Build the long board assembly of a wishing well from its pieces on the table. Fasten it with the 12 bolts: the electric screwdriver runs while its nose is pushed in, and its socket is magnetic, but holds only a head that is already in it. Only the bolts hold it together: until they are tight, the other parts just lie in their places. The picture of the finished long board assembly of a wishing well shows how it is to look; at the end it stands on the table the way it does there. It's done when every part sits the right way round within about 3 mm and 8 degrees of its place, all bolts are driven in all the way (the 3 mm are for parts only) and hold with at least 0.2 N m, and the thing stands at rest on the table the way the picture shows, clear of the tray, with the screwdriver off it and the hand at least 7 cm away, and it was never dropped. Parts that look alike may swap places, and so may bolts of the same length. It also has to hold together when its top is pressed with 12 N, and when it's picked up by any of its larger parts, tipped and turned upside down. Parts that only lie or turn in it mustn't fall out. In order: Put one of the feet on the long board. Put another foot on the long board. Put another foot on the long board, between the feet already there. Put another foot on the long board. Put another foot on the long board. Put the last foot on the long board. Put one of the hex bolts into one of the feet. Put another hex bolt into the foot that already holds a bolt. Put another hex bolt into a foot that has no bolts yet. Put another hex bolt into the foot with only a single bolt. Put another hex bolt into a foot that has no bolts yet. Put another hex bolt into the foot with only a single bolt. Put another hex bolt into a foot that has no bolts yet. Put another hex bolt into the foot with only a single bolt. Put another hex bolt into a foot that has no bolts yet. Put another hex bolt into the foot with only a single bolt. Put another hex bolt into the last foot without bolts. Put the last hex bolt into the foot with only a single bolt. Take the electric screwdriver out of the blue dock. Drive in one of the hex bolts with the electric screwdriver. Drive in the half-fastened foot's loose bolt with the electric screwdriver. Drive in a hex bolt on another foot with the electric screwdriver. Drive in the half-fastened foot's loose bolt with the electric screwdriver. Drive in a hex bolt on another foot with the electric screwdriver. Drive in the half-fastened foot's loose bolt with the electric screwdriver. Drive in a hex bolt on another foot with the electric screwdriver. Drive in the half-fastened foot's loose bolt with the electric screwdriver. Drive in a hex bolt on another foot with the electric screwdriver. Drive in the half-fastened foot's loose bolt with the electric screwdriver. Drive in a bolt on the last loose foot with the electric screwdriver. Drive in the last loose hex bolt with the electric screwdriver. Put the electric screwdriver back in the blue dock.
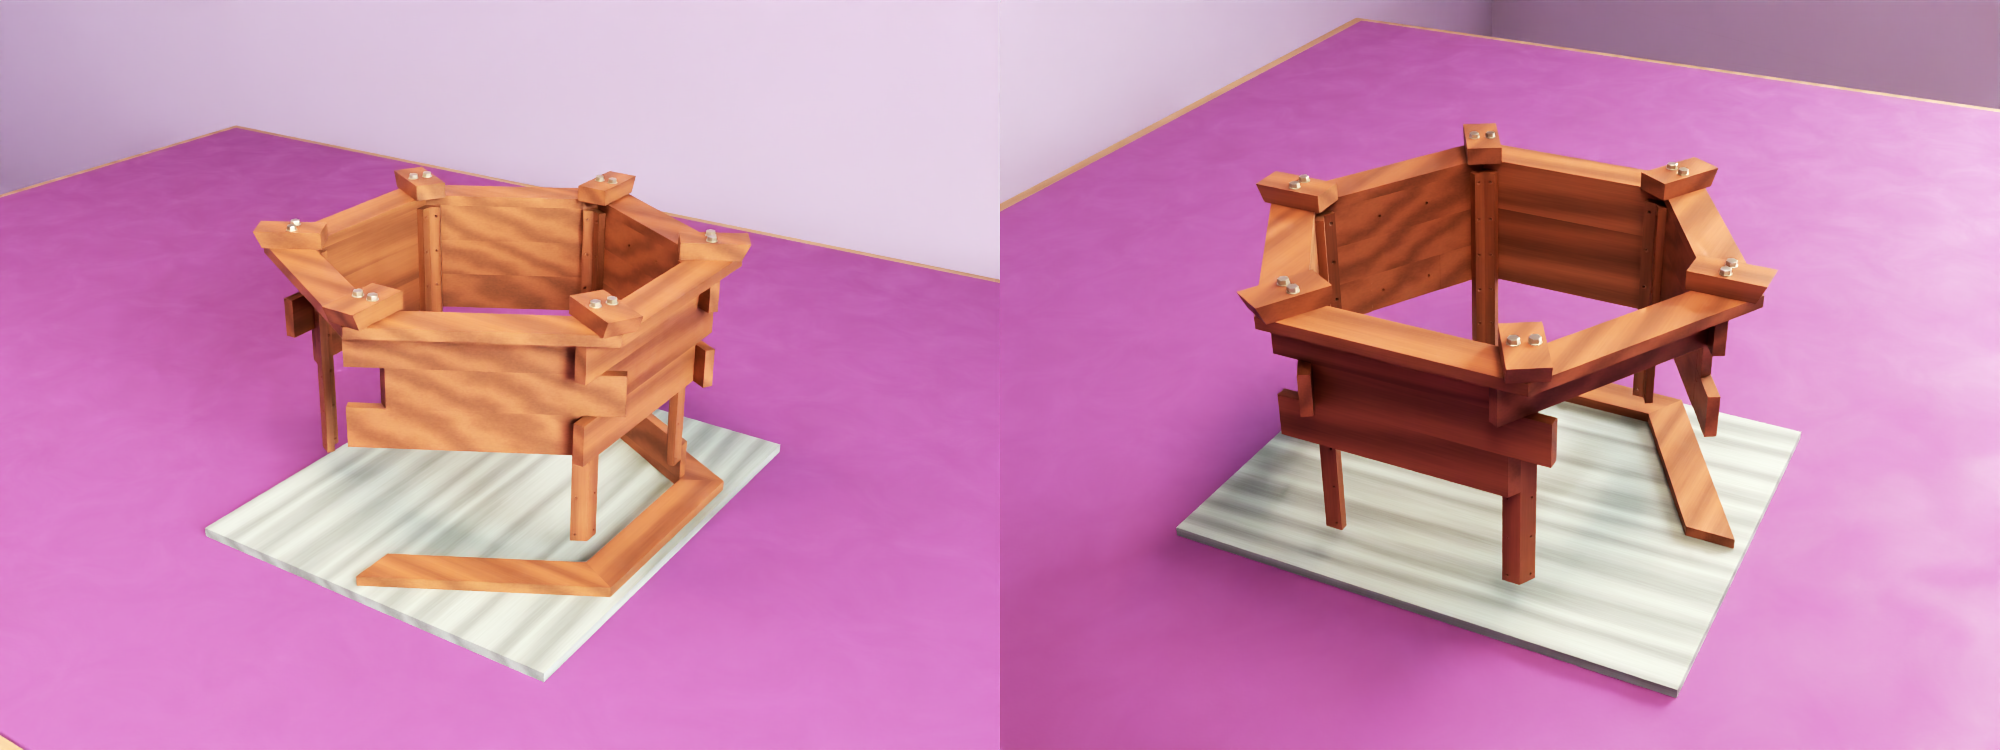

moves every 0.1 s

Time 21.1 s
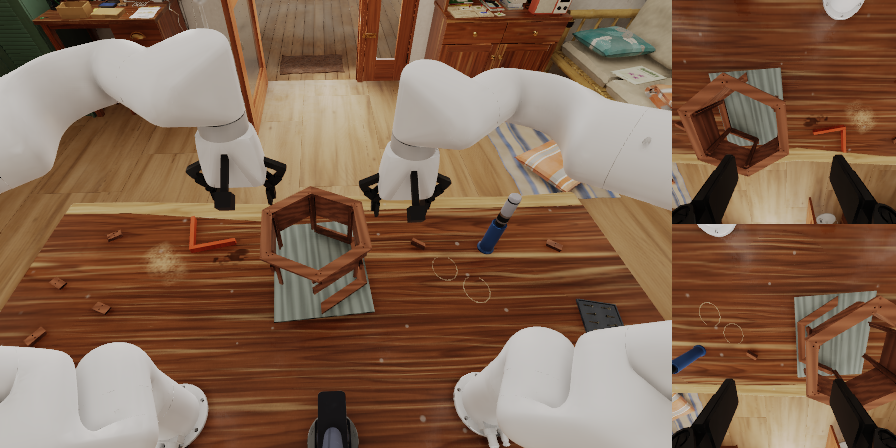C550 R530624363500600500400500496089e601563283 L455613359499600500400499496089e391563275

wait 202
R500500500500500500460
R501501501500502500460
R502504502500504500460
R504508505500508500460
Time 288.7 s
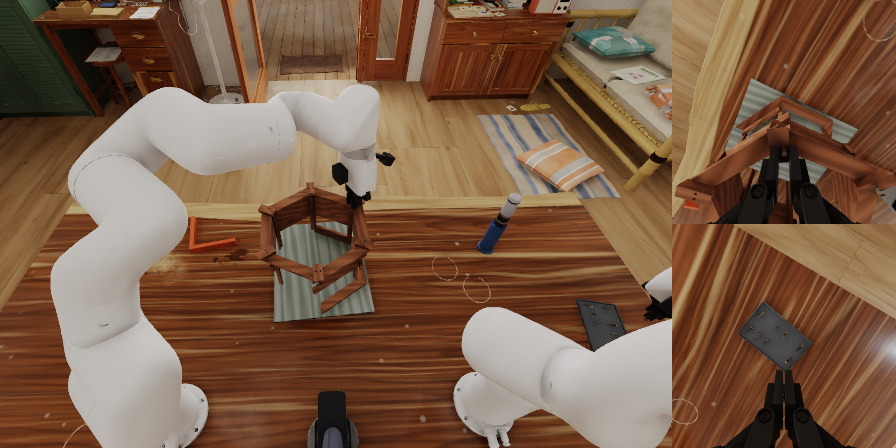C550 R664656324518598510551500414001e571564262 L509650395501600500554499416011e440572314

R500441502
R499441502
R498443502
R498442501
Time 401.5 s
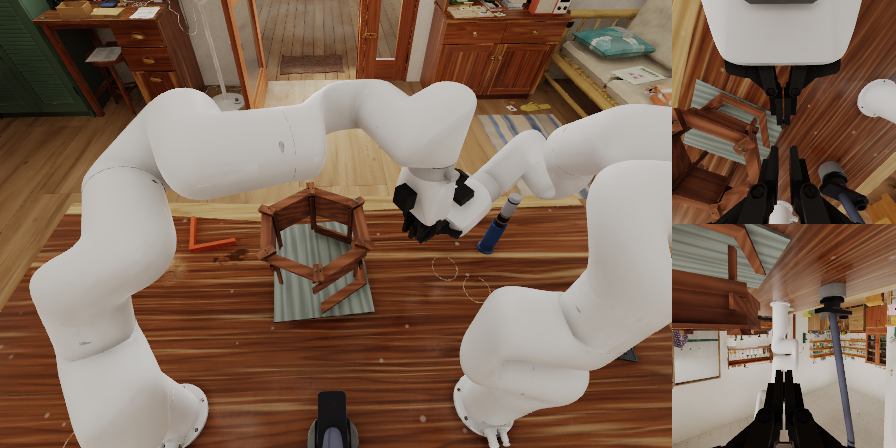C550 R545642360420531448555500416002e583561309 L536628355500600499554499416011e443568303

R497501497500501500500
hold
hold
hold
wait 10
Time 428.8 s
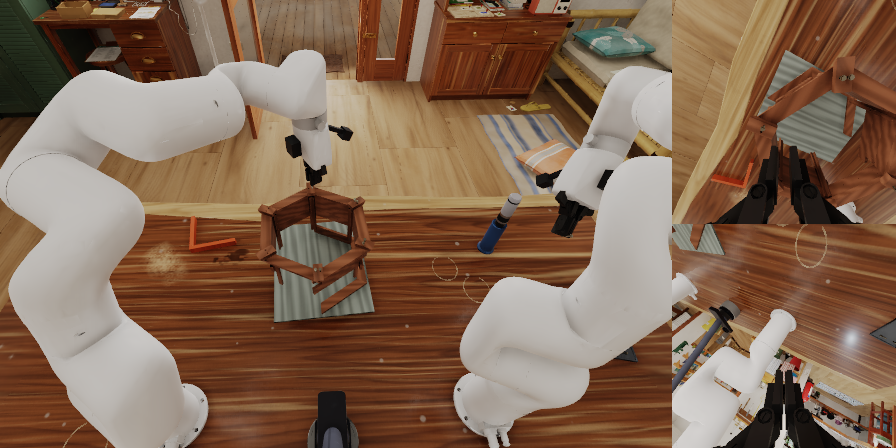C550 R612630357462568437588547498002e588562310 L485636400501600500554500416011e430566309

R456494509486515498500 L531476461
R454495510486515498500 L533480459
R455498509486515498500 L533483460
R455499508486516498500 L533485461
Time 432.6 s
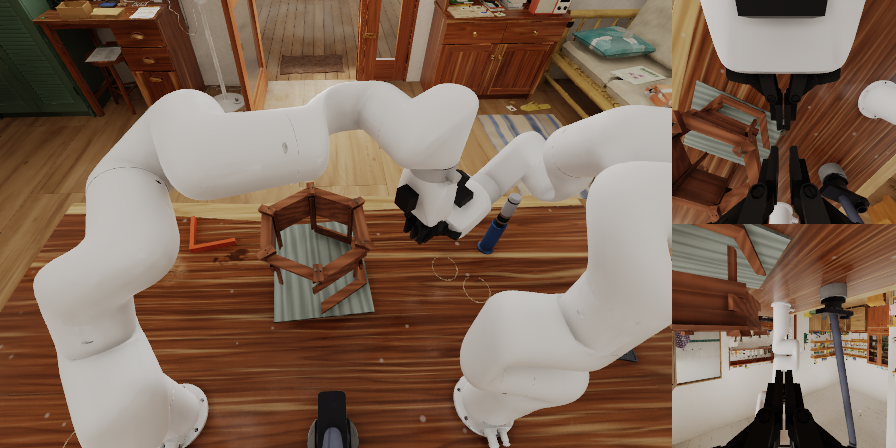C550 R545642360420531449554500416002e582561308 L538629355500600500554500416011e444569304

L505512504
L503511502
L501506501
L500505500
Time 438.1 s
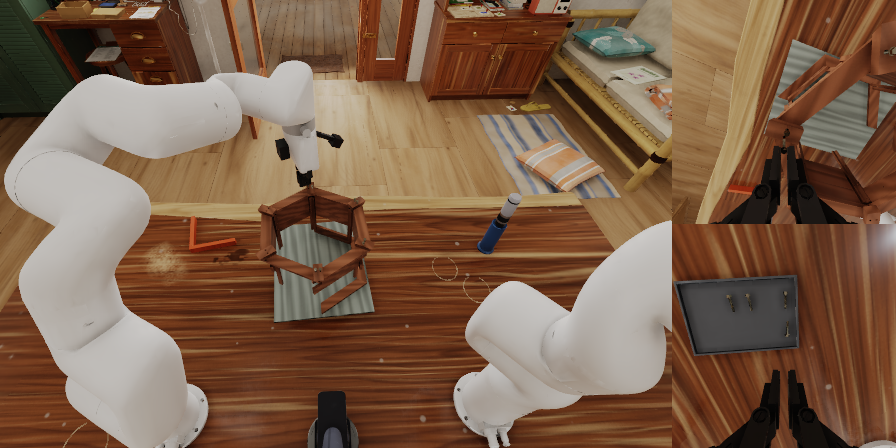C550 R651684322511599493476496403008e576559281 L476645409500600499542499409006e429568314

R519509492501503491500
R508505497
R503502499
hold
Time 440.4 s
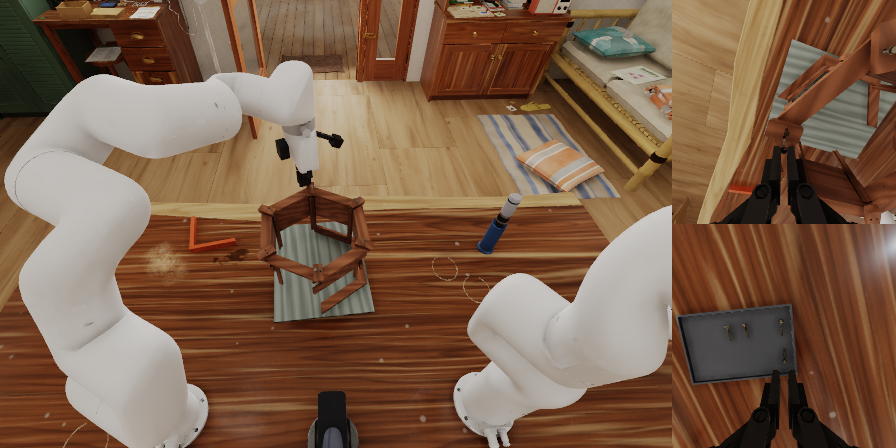C550 R655686320518598494473499404008e579559285 L476645409500600499542499409006e429568314

R502502499 L500501500
R505505498500498500500 L500502500
R510507498500496500500 L500504500
R513511498500495500500 L500504500
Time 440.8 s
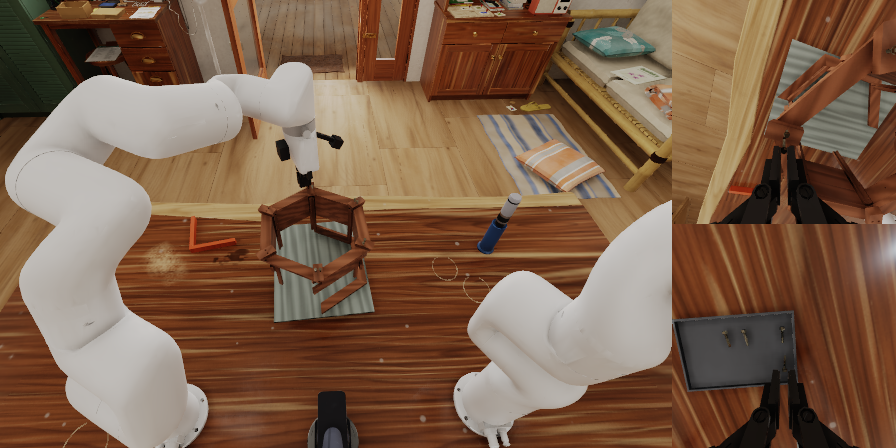C550 R658688319518598495477499403008e582559287 L476646409500600499542499409006e429568314

R515515497500494499500 L500503500
R513517496500494500500 L500502500
R507513498501496500500 L500503500
R503509500 L500503500
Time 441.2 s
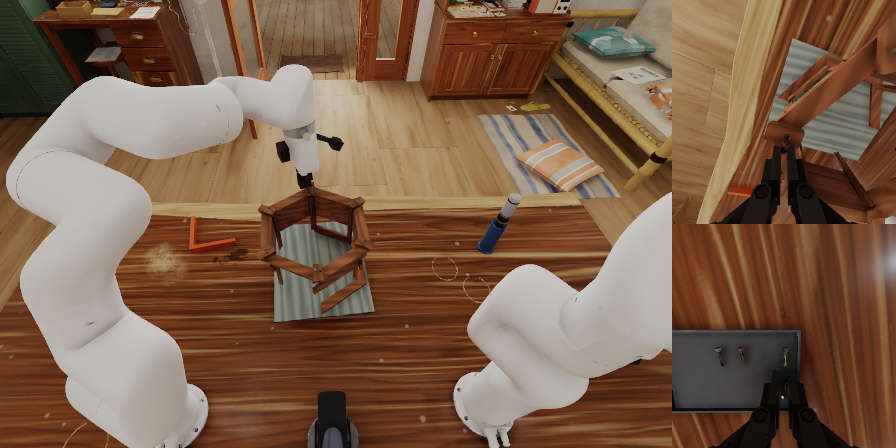C550 R662694318519598496483500401008e591560293 L476647409500600499542499409006e429568314

R500506500
L499501500
R500502498
hold
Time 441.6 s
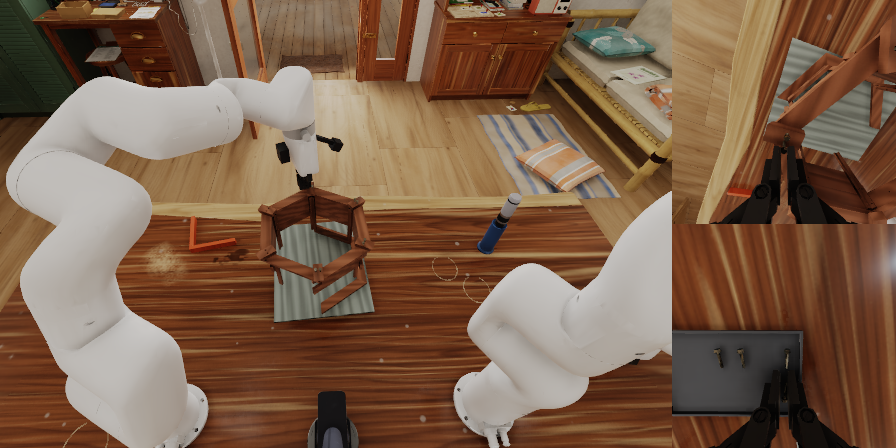C550 R663695319519598497483500401007e592560294 L476648409500600499541499409006e429568314

hold
hold
R500502499499500500495
hold
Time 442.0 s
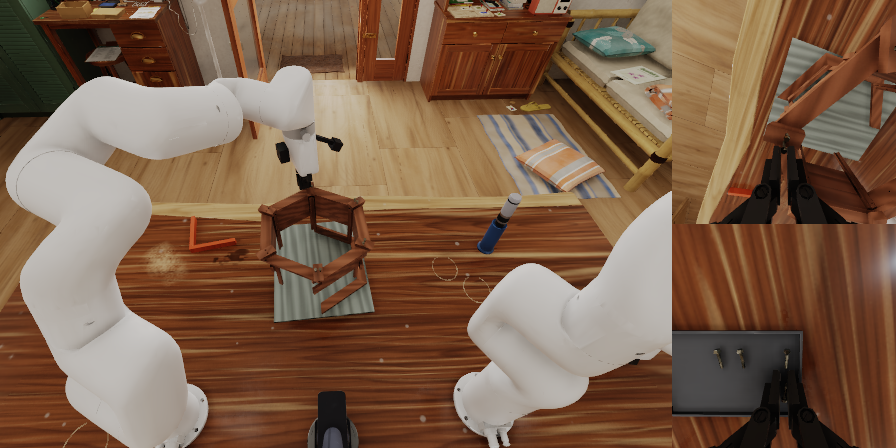C550 R663695319519598497483500401005e592560294 L476647409500600499542499409006e429568314

hold
R499499499
hold
R500502500
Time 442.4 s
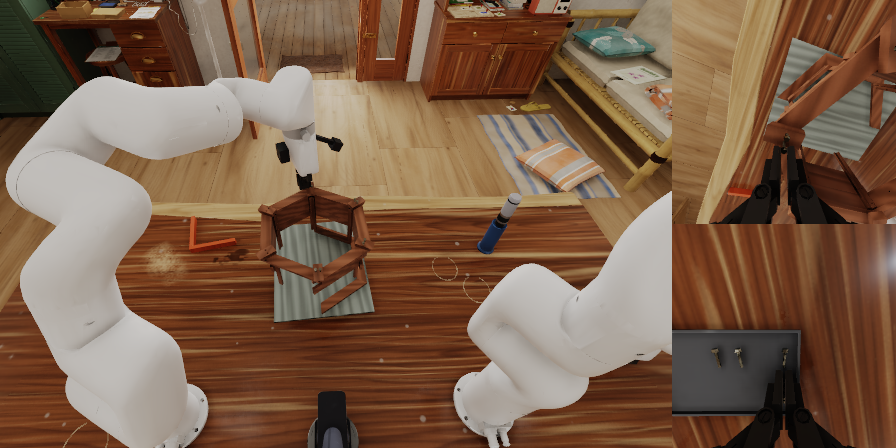C550 R662695318519598496483499401002e592560294 L476647409500600499542499409006e429568314

hold
R500501500
hold
hold
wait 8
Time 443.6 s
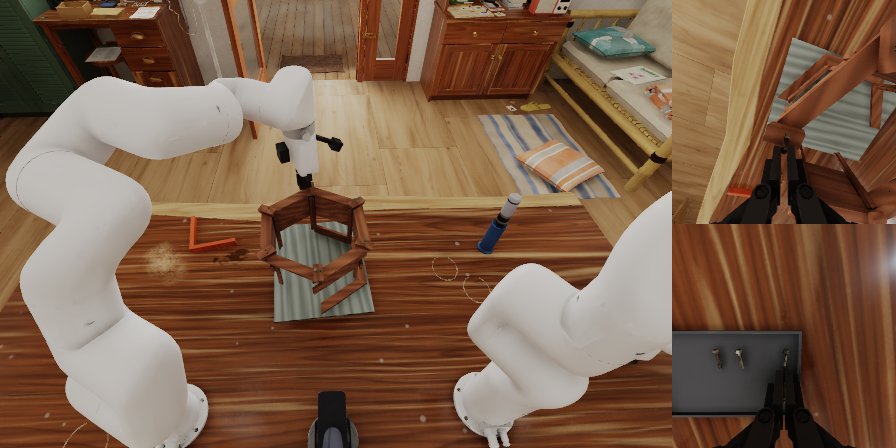C550 R663695318519598496483499401001e592560294 L476647409500600499542499409006e429568314

R500498500 L501501500
R499492500 L501502500
R497481501500499502500 L501503500
R493470504499498506500 L500504500
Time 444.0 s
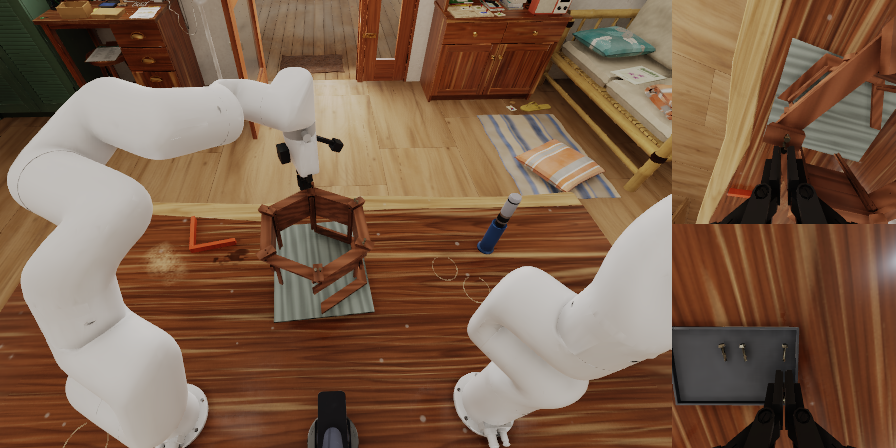C550 R662690318517598496484499401001e588560291 L476648409500600499542499409006e430568315

R480466511498496511500 L499505500
R467466518497494515500
R457469523496492518500
R454472525496492519500 L500501500500500500514
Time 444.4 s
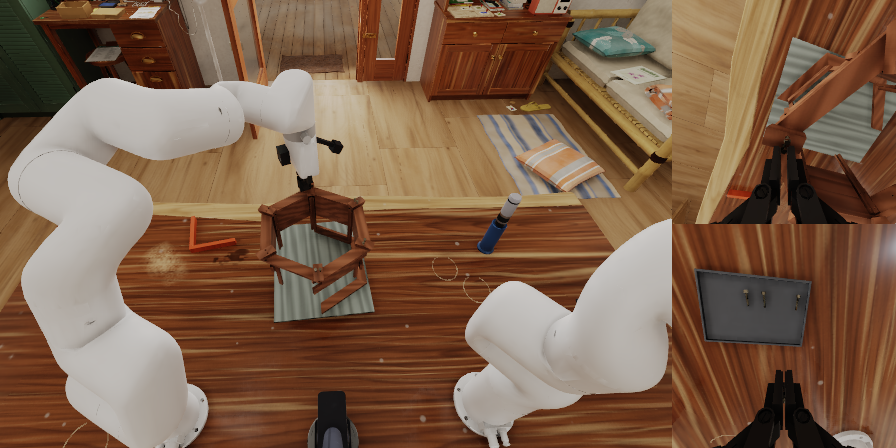C550 R648677326498600493494493400001e576559281 L476649409500600499541499409006e430568315

R452476525496493519500 L500501500500500500505
R452477525496493520500
R451477525496492520500
R452477524496492519500
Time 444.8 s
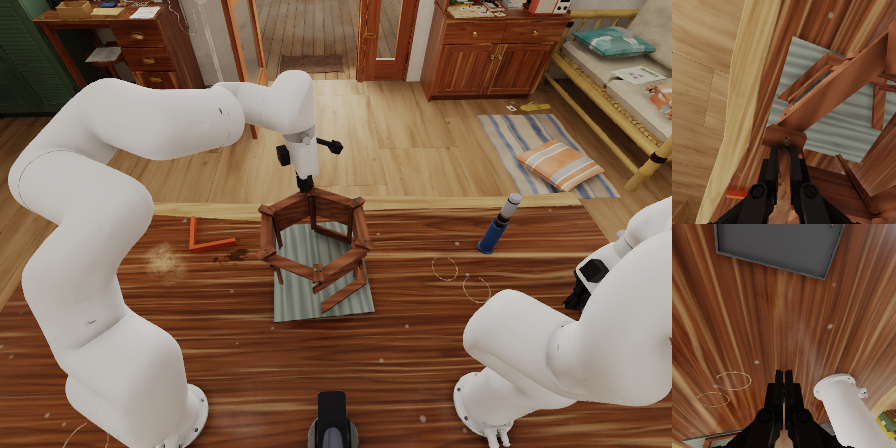C550 R629668335474596486507487401001e575560279 L476650409500600499542499409011e430568315

R449478524496493519500
R449480524496493520500
R449482523497493520500
R452483523497493519500
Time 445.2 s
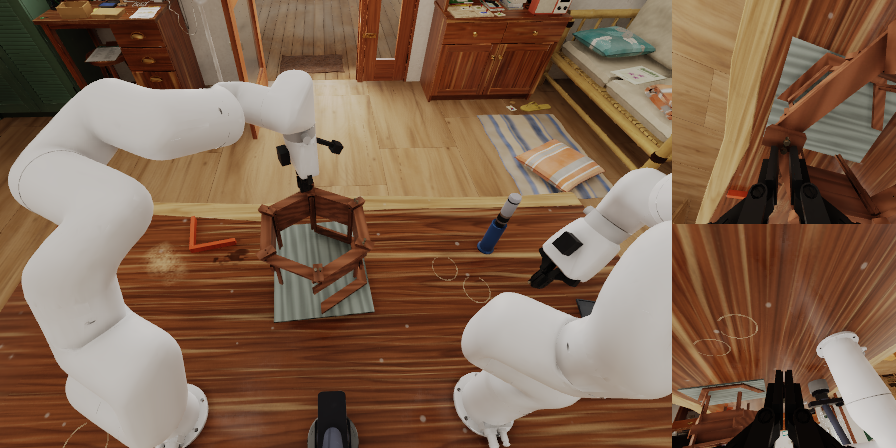C550 R609660344453585478520486403001e578559283 L476650409500600499541499409011e430568315

R450483524496492519500
R450484524496492519500
R451483522496493519500 L500496500
R451482521497494519500 L500492500
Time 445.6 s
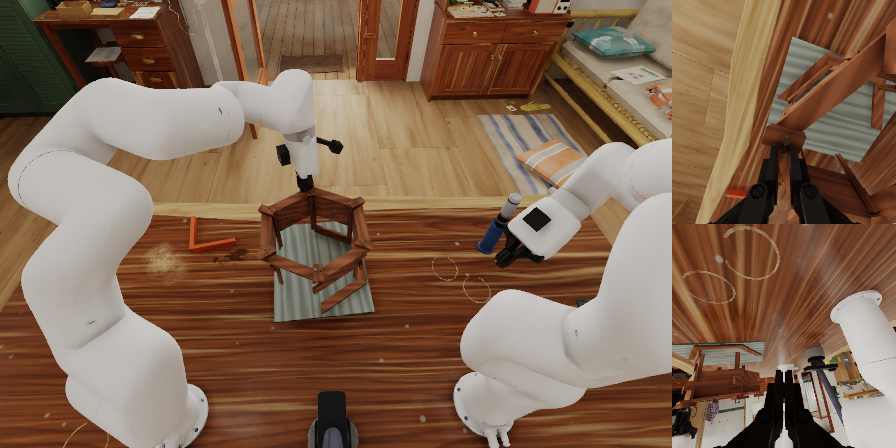C550 R589653354437570467534487407001e582559292 L476649409500600499541499409011e430568315

R449483520497493519500 L503480497500499500500
R449483519496493519500 L507471491500498500500
R448483518496493519500 L517465480
R448483515496493519500 L525468470500498500500
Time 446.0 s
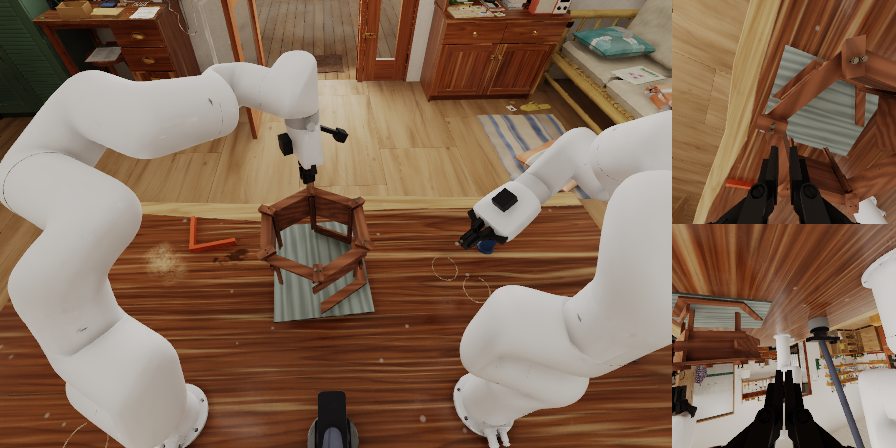C550 R568646361425551457545492411001e584560302 L480637403501600500543499410011e429566311

R443486510496493519500 L532472461
R444489504497493518500 L533474460500497500500
R453493497498495514500 L534479459
R469498492499498508500 L533484461499498501500
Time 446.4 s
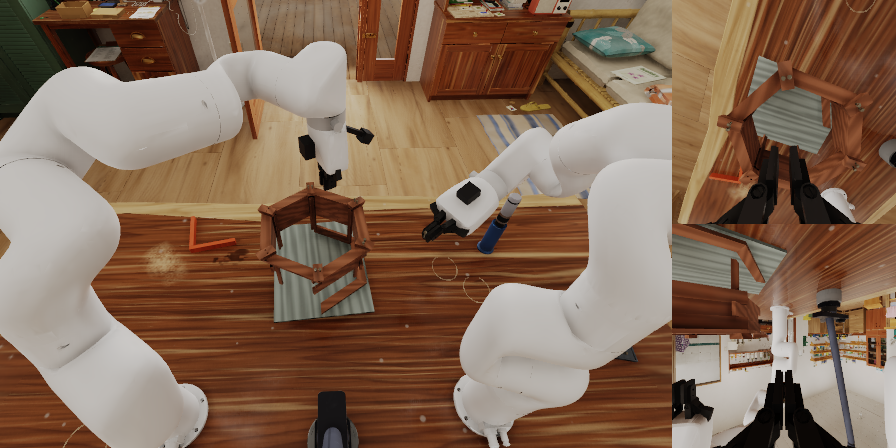C550 R548642362421533449554499416001e584562309 L494627387501600500546499411011e428563303

R483500492 L535487461499498501500
R489499494 L537487459500497500500
R496499498 L537490460
L536491462500498500500
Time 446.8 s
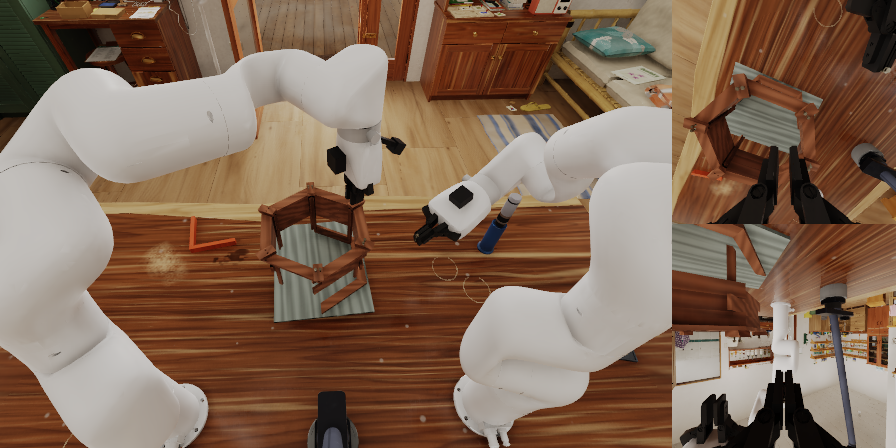C550 R544642359420531449554500416001e582561307 L509622371500600500549500413011e430563299

L539495462499498500500
L540497463500497500500
L543501467
L545506472500498500500e524509505
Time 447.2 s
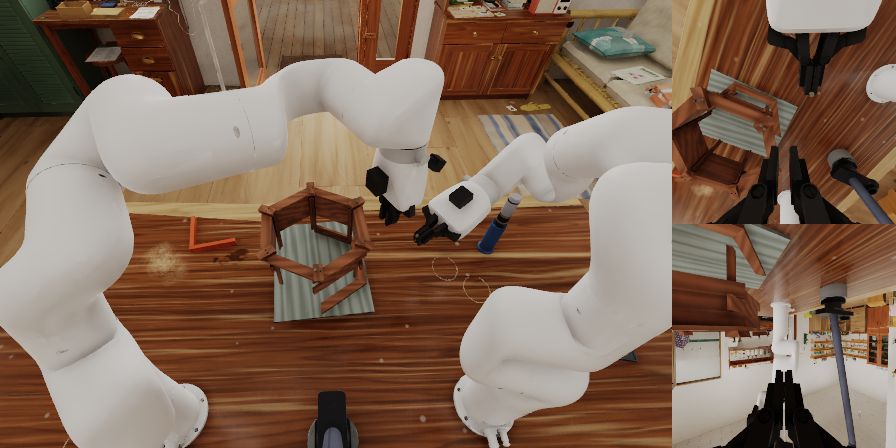C550 R544642359420531449554500416001e582561307 L526622356500600500552500414011e435564300

L537514486
L529518496
L516516504500499500500
L508509503
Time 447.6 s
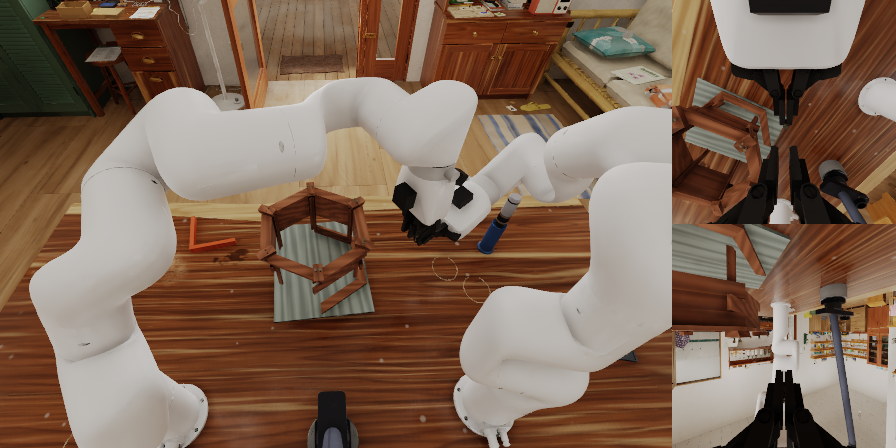C550 R544642359420531449554500416001e582561307 L536628355500600499554500416011e444568303

L503503501
hold
hold
hold
L500499500
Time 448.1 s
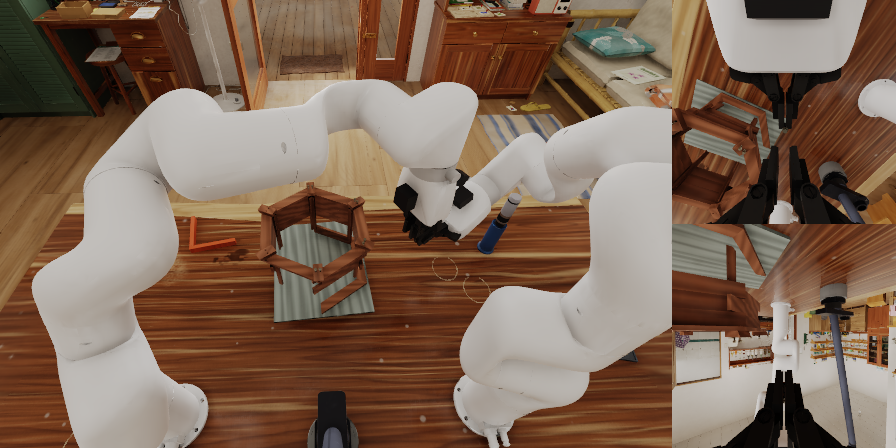C550 R544642359420531449554500416001e582561307 L537628355500600499554499416011e444569303

hold
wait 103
L501502501
L503506502
L505511502
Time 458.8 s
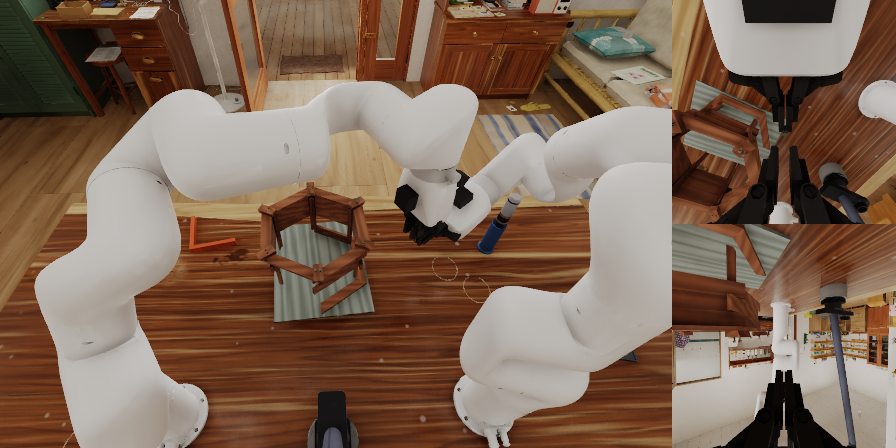C550 R544642359420531449554500416001e582561307 L537630356500600499554499416011e444569304

L505513502
L503512501
L501510500
L500505500
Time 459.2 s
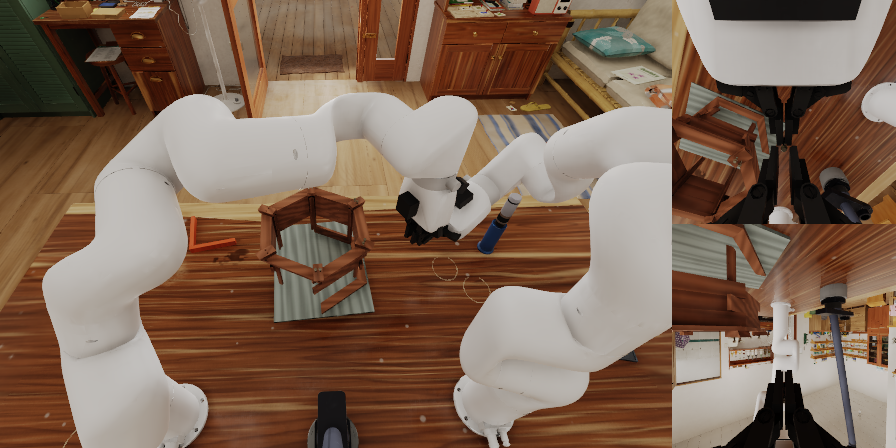C550 R544642359420531449554500416001e582561307 L539634356500600499554499416011e446570305

L500503500
hold
hold
L499500500500500500489
hold
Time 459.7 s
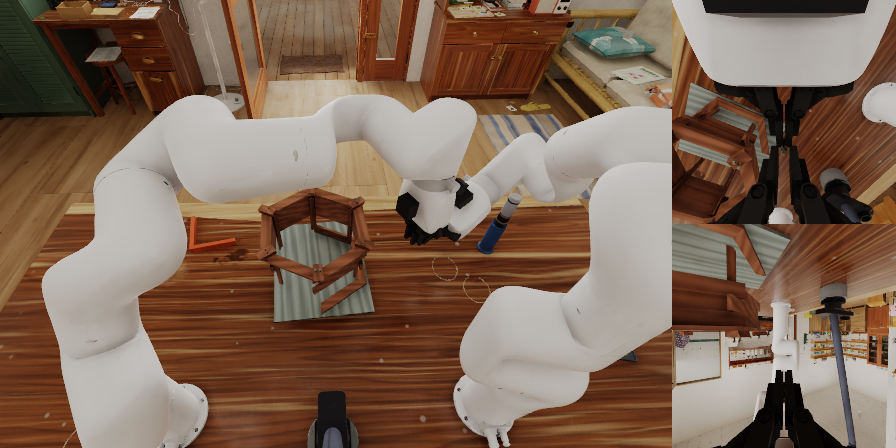C550 R544642359420531449554500416001e582561307 L538635356500600499554499416011e445570305

hold
hold
hold
hold
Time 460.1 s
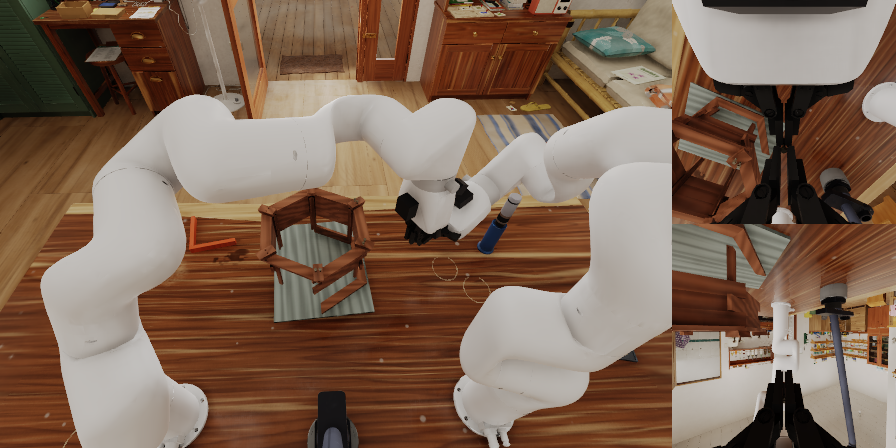C550 R544642360420531449554500416001e582561307 L538635356500600499554499416006e445570304

hold
hold
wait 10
R500500500500500500514
R500500500500500500503
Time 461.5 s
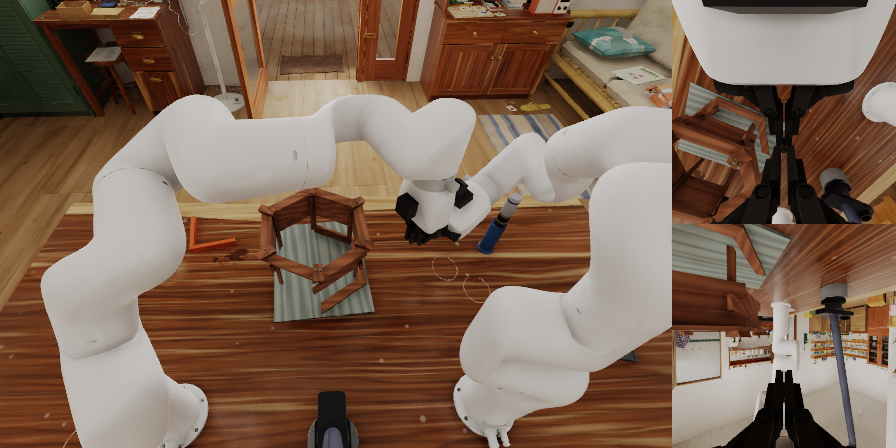C550 R544642360420531449554500416002e582561307 L538635356500600499554499416006e445570305

R501500500 L499499499
R504500503 L497498497
R509499507 L490495494
R516497512501498500500 L477491491
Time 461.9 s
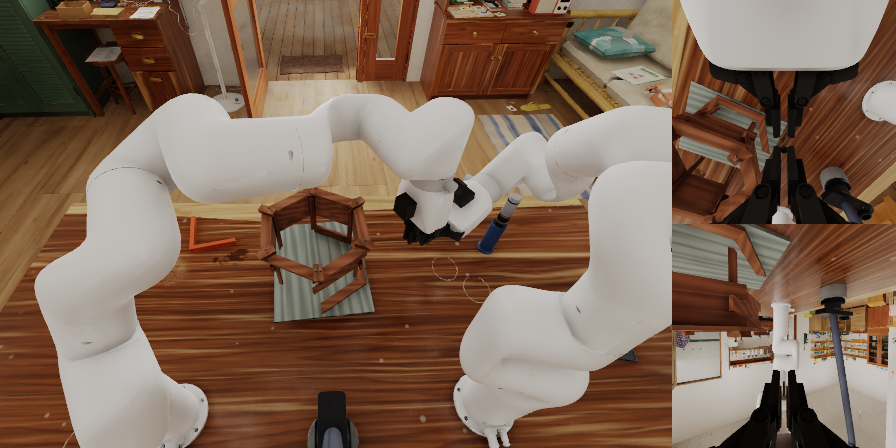C550 R546642361420531449554500416008e583561308 L536634355500600499554500416006e444569303

R524493516504496501500 L464487489
R530487519508491501500 L454487491
R536483521511488502500 L445491493
R537484520513485502500 L442494498
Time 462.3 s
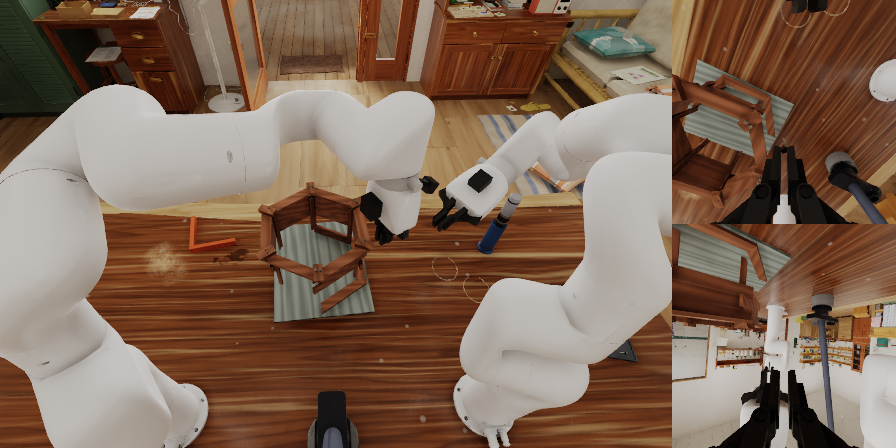C550 R557637368425535444562509422008e586564315 L519629351500600500554500416006e429561293

R541488519513485503500 L441496500
R541489517513485503500 L440498502
R543492514513486502500 L443500502
R544493512513485502500 L442502503
